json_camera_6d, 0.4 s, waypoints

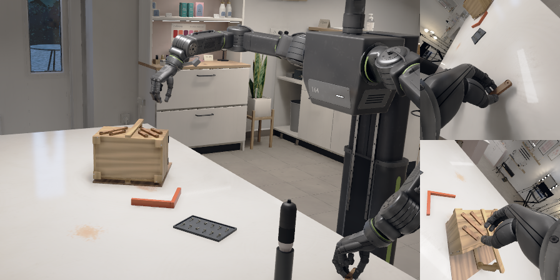R -161 -138 1844, -4 97 26, -78 13 -61, 17, tips 12 25 105, 20 53 105, 5 54 105, -8 34 56, -17 33 50. L 316 300 1223, -4 97 26, 84 17 -52, 8, tips 13 -27 104, 20 -48 106, 5 -48 105, -8 -36 47, -18 -35 43. Base. Camera 622, 4 -97 -26
{"right": {"position": [-0.161, -0.138, 1.844], "rotation": [0.622, 0.225, -0.750, -0.782, 0.128, -0.610], "gripper": 0.017, "thumb": [0.012, 0.025, 0.105], "index": [0.020, 0.053, 0.105], "middle": [0.005, 0.054, 0.105], "ring": [-0.008, 0.034, 0.056], "little": [-0.017, 0.033, 0.050]}, "left": {"position": [0.316, 0.300, 1.223], "rotation": [0.542, -0.197, 0.817, 0.839, 0.171, -0.516], "gripper": 0.008, "thumb": [0.013, -0.027, 0.104], "index": [0.020, -0.048, 0.106], "middle": [0.005, -0.048, 0.105], "ring": [-0.008, -0.036, 0.047], "little": [-0.018, -0.035, 0.043]}, "base": [0.000, 0.000, 0.000]}

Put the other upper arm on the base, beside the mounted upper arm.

{"right": {"position": [-0.160, -0.138, 1.843], "rotation": [0.622, 0.225, -0.750, -0.782, 0.128, -0.610], "gripper": 0.017, "thumb": [0.013, 0.024, 0.105], "index": [0.020, 0.053, 0.105], "middle": [0.005, 0.054, 0.105], "ring": [-0.008, 0.034, 0.055], "little": [-0.017, 0.033, 0.050]}, "left": {"position": [0.219, 0.208, 1.307], "rotation": [0.556, -0.195, 0.808, 0.830, 0.178, -0.528], "gripper": 0.000, "thumb": [0.014, -0.040, 0.100], "index": [0.018, -0.040, 0.103], "middle": [0.005, -0.043, 0.103], "ring": [-0.009, -0.036, 0.047], "little": [-0.017, -0.034, 0.043]}, "base": [0.000, 0.000, 0.000]}
